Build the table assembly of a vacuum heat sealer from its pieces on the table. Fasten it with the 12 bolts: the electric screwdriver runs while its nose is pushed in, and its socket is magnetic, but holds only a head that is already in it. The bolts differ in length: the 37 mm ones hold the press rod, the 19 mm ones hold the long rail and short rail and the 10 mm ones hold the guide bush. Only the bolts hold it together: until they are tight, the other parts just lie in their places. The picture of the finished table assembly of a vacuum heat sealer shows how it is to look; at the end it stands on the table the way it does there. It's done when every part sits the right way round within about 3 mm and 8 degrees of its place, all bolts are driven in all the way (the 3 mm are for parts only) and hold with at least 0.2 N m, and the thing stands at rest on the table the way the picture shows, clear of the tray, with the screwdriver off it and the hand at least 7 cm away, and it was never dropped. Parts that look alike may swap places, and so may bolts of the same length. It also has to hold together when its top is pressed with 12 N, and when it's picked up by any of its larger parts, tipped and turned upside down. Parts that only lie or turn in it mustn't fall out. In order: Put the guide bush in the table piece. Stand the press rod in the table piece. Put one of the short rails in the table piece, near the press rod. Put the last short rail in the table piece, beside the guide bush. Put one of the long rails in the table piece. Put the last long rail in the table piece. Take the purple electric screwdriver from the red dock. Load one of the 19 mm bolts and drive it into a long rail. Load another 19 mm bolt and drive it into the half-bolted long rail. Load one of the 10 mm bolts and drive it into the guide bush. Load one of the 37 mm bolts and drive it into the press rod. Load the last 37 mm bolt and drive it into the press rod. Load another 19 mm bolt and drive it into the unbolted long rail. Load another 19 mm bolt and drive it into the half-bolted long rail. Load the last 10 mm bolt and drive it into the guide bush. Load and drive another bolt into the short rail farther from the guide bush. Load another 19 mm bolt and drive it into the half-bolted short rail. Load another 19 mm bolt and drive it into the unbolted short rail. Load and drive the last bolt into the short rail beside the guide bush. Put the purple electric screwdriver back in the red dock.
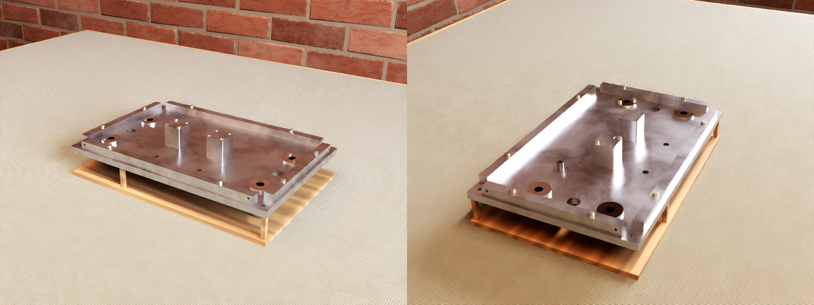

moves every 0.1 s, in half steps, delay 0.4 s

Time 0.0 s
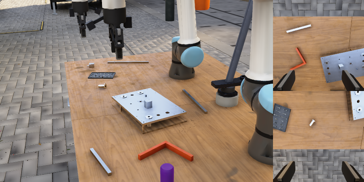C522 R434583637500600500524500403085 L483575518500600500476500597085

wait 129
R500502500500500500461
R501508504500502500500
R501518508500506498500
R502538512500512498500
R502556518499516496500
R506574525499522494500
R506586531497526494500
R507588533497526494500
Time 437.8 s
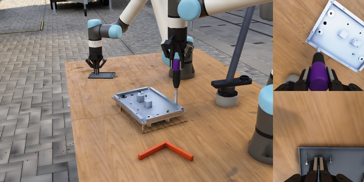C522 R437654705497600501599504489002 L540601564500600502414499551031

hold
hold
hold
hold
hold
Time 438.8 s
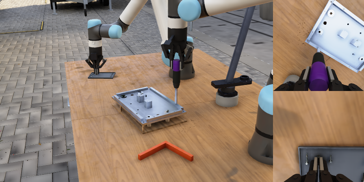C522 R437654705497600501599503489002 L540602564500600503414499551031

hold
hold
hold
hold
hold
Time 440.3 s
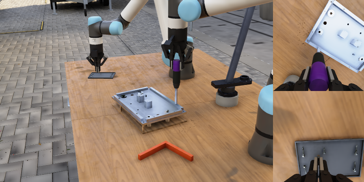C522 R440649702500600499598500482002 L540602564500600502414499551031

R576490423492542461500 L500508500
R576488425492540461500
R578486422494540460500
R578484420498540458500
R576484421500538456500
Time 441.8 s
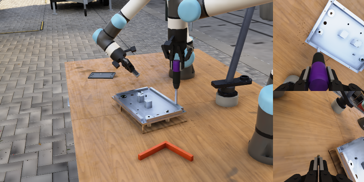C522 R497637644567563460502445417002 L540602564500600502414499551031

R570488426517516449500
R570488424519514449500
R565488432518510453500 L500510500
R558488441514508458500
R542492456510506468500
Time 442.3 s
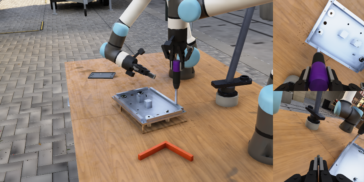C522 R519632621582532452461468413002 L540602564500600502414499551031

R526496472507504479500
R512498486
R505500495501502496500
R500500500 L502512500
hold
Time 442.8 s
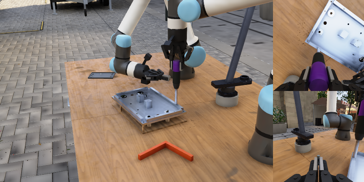C522 R533630606586509450450496414002 L540602564500600502414499551031

L502512498
hold
hold
hold
hold
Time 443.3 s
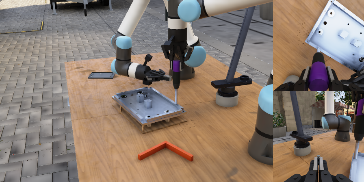C522 R535629604586505448448500414002 L540602564500600502414499551031

hold
hold
hold
hold
hold
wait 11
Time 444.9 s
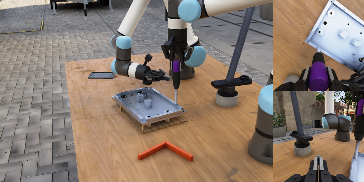C522 R535629604586505448448500414002 L540602564500600502414499551031

L500510500
L502508500
L502502500
L500494502
L500484512
L498474531
L498460555
L496454571
L494452586
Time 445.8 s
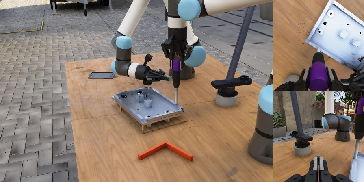C522 R535629604586505448448500414002 L540601564500600502414499551031

L492450590
L493452594
L493454592
L494464576
L496476559
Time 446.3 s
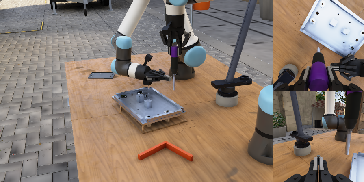C522 R535629604586506449448500414002 L539590582500600501414500551031

L497488539
L499498518
L499502506
hold
hold
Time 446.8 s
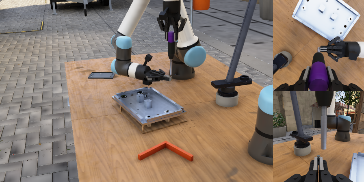C522 R535629604586505449448500414002 L538581602500600501414500551031

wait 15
L500500500
L500502500
L500506500
L500506502
L500506502
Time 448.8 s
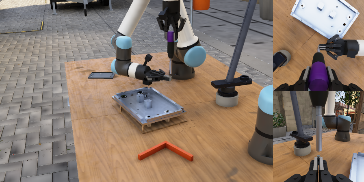C522 R535629604586505448448500414002 L538581604500600502414499551031

L500504500
L502504500
L502504500
L500506500
L500506500
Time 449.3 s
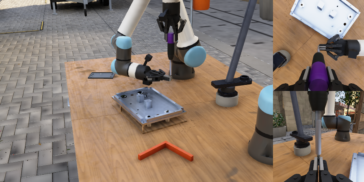C522 R535629604586505448448500414002 L538583604501600502414500551031

L500504500502512500500
L502504500502540500500
L502502500500564500500
L502502500500572500500
L500504498502576498500
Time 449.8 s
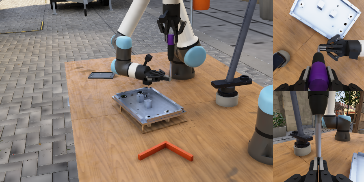C522 R535630604586506449448500414002 L538584604500600502415499552031

L500504498502574498500
L500504498500574500500
L500504500500572500500
L498502500500550500500
L498502502500494500500
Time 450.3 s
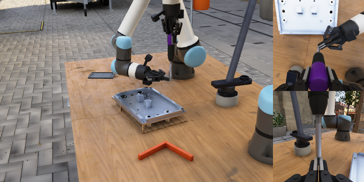C522 R535630604586506449449500414002 L538585603502600501460499592031

L500502502502460500500
L500502500502468500500
hold
hold
hold
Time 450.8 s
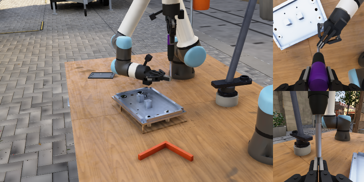C522 R535630604586506449449500414002 L538585603502600500490500599031

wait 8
L500504502500486500500
L502504500500464500500
L502504502502448500500
L502502502502440500500
L499502504500434500500
L497502505502434500500
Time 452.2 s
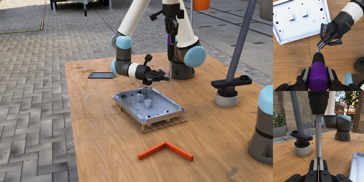C522 R535630604586506449448500414002 L538584603502600501480500598031

L496504501502434500500
L498502498502434500500
L498500498502438500500
L500500498500440500500
L502500500
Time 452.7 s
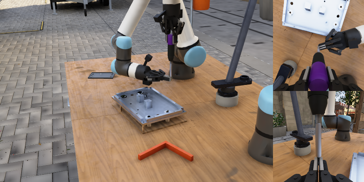C522 R535630604586506449449500414002 L538585604501600501430500572031

R500498500 L504500499500508500500
L502500502500534500500
L500500502500540500500
L500500502500530500500
L500500500
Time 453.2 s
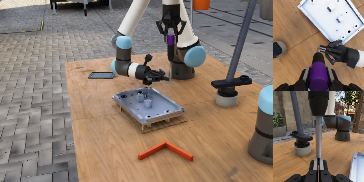C522 R535630604586506449448500414002 L538585604500600503404499528031

hold
hold
hold
hold
hold
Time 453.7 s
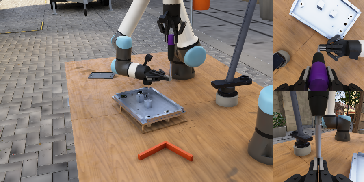C522 R535629604586506448448500414002 L538585604500600502414499551031

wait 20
R500498500500500500514
R500500500500500500506
hold
hold
hold
hold
hold
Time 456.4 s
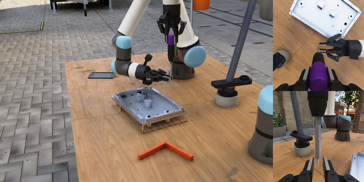C522 R535629604585506448448500414019 L538585604500600502414499551031

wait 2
R496500501
R493500505 L500496500
R482500513 L500494500500500498500
R467500523504500501503 L500492500
R455502537513500504503 L498492500
R448506548519500507496 L494492501
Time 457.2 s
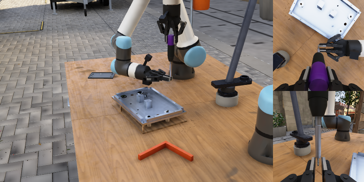C522 R534629605586506449448500414012 L538585604500600502414499551031

R442510561526502513500 L478498499
R437514571534504515500 L459510498
R436516576538506515506 L445524496
R436516576539506517500 L435534495
R438516573539506517500 L441534496
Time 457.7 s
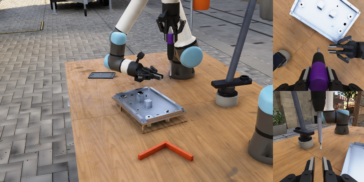C522 R523630614585515449447507415015 L537583604501600502414500551031

R438516575539508517500 L457532498
R434516578539510517500 L475522497
R432514580539512519500 L490514499
R430514578537512521500 L498506500
R432516574535514519500 L500502500
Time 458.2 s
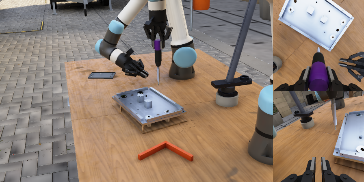C522 R506635635577543453439527425011 L522591603501600502414500551031

R432516574535516519500
R430518578535518521500
R430516580536518523500
R434514576531518522500
R436512574529520522500
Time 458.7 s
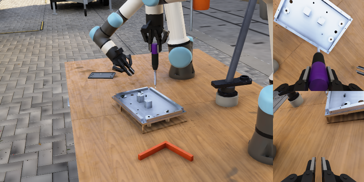C522 R490638654564566461427537443011 L520594603501600502414500551031

R434514574530520524500
R432514576530520524500
R430514578528524526500
R430514578526524527500
R434514576524524527500
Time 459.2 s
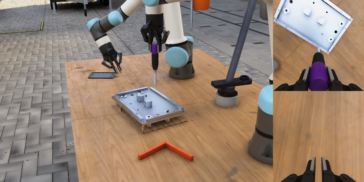C522 R470642677541588476410534472011 L520594603501600502414500551031

R438512573522522527500
R443510567520520526500
R455508551515516520500
R470506530510510513500
R484502516507506507500
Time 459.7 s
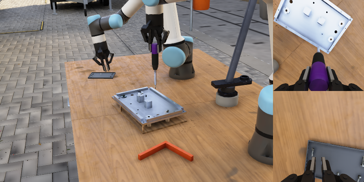C522 R451646698516598491401516499011 L520594603501600502414499551031

hold
hold
hold
hold
hold
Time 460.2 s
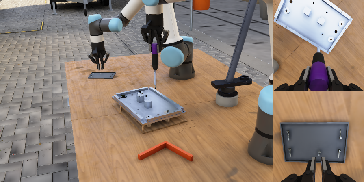C522 R443647708504600500401504511011 L520594603501600502414500551031

hold
hold
hold
hold
hold
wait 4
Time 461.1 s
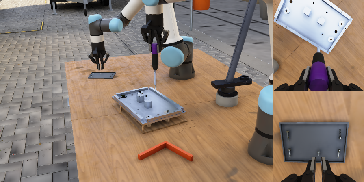C522 R443647708503600500401503511011 L520594603501600502414500551031

hold
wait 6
R500502500 L500500500
R500506500 L500502500
R500508500 L500504502
R500510500 L500506502
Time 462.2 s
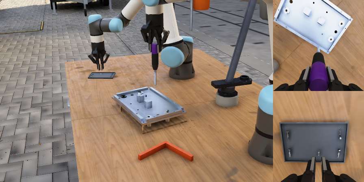C522 R443647708504600500401503511011 L520594603501600502414500551031

R500510502 L500506500
R500510502 L500504500
R500510500500500502500 L500504500
R500510500 L500506500
R500510500 L500506500
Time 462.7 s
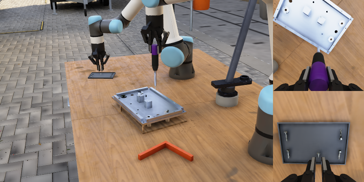C522 R443649708504600500401504511011 L520595603501600502414500551031

R500510500 L500506500
R500510500 L498506500
L498506500
R500504500
R500502502 L500500498
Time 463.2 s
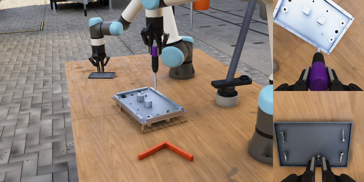C522 R443652708503600500401503511011 L520597603501600502414500551031

R501502504
R501500504 L502498498
R501500504 L502498500
L502498502
R500500500500500500497
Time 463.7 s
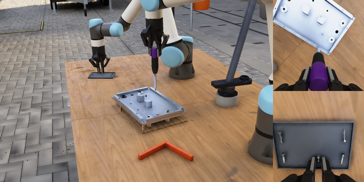C522 R443654708503600500401503511011 L519599603501600502414500551031

L500498502
L498498502
hold
L498500500
R500500498 L500504498
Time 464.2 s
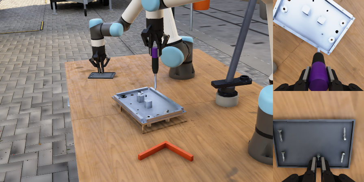C522 R443654709503600500401503511006 L520599603501600502414499551031

L500506498
R499500496 L502508500
L500508500
R500502498 L500512500
L500514500
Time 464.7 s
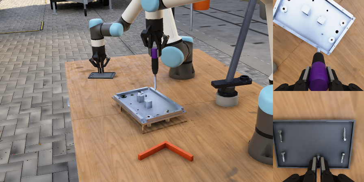C522 R443654709503600500401503511006 L520599603501600502414500551031

R500502500
R500502500500500500494 L500510500
hold
hold
hold
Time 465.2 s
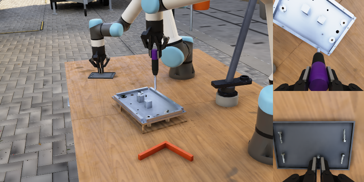C522 R443654708503600500401503511006 L520601603501600502414500551031

hold
hold
hold
hold
hold
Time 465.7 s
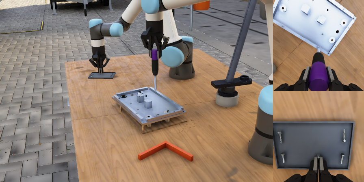C522 R443654708503600500401503511002 L520601603501600502414500551031

hold
hold
hold
hold
hold
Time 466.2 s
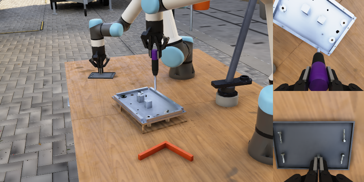C522 R443654708503600500401503511002 L520601603501600502414500551031

hold
hold
hold
hold
hold
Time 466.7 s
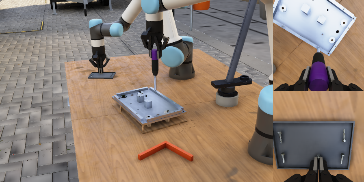C522 R443654708503600500401503511002 L520601603501600502414500551031

hold
hold
hold
hold
hold
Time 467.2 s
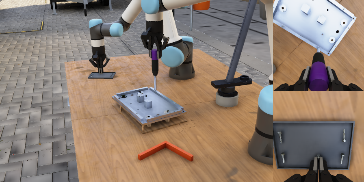C522 R443654708503600500401503511002 L520601603501600502414500551031

L500508500
hold
hold
hold
L500508500
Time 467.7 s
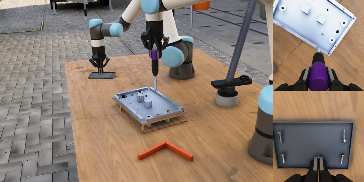C522 R443654708503600500401503511002 L520601603501600502414500551031

hold
hold
hold
L500508500
hold
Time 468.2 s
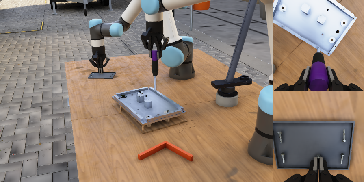C522 R443654708503600500401503511002 L520601603501600502414500551031

hold
hold
L500508500
hold
hold
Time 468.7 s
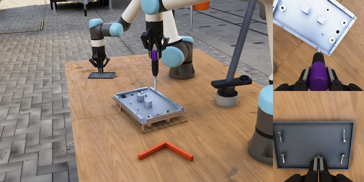C522 R443654708503600500401503511002 L520602603501600502414500551031

hold
hold
L500508500
hold
hold
